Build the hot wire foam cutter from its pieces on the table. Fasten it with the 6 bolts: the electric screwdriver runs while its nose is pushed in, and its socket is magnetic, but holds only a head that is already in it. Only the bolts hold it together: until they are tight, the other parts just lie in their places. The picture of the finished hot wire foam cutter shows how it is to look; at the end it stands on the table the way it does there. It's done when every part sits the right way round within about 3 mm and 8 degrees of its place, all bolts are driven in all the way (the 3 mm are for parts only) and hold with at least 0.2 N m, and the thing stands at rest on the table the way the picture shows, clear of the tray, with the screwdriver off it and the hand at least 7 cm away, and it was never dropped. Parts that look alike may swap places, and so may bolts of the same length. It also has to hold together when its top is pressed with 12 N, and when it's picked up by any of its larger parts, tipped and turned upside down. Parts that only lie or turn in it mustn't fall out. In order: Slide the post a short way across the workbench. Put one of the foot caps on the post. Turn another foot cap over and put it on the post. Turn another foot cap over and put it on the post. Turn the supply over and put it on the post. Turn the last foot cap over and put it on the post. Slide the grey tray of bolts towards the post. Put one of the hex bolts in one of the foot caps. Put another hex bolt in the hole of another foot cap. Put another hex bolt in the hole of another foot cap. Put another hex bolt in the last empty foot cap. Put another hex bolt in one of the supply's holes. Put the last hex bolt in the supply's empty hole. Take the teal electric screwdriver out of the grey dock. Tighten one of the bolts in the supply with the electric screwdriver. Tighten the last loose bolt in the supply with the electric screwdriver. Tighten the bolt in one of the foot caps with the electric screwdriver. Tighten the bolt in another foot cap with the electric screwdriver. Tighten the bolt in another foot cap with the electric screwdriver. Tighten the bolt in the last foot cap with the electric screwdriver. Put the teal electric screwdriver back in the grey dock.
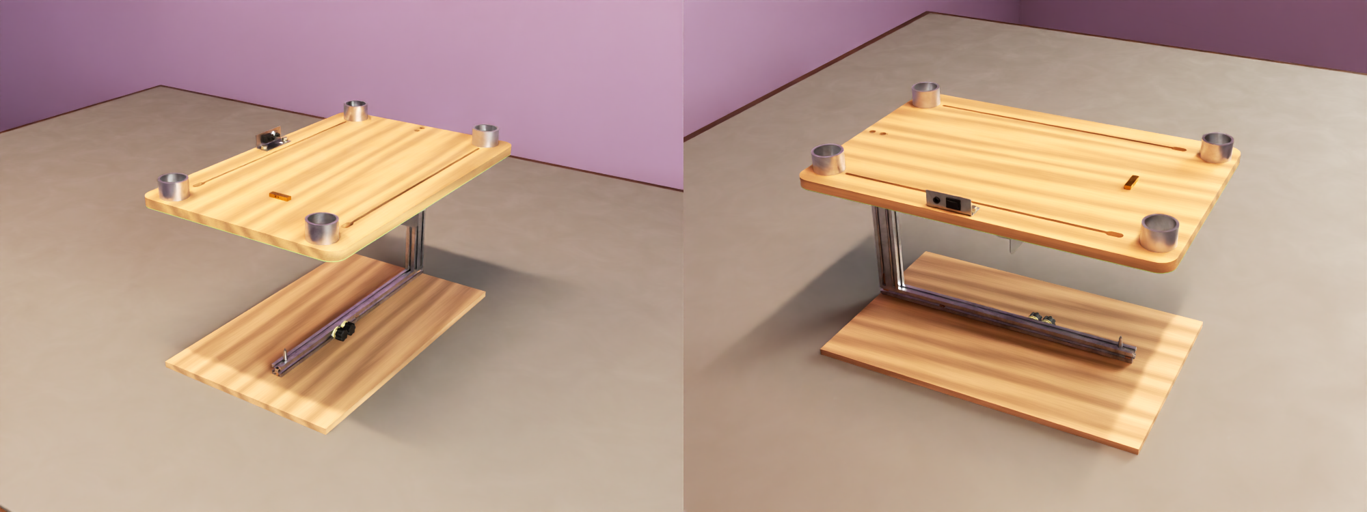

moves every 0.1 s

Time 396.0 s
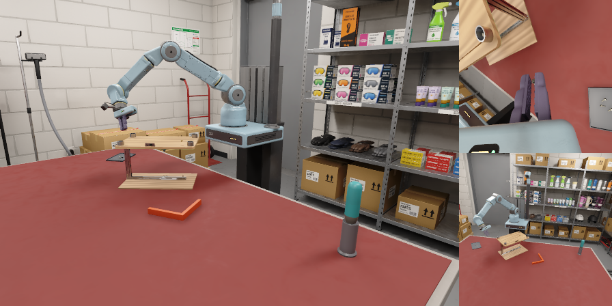C515 R374568600523582448408536516007e426476640

R515479451478491506500
R516480450478491507500
R516482450478492509500
R515485451478494510500
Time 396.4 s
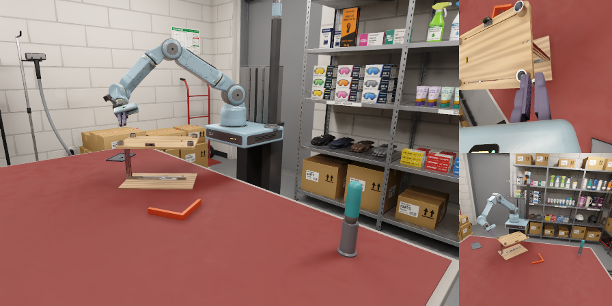C515 R381558578525564427404527492007e426475641

R515492452479496510500
R515500452480497510500
R514506455483498509500
R510512464488499507500
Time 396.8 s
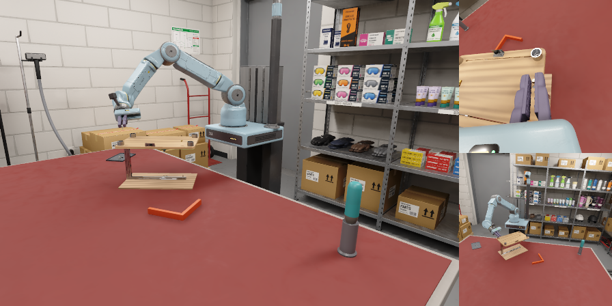C515 R388556555521541411402506480007e423480639

R507515474493500504500
R504514484497500502500
R502509491498500501500
hold
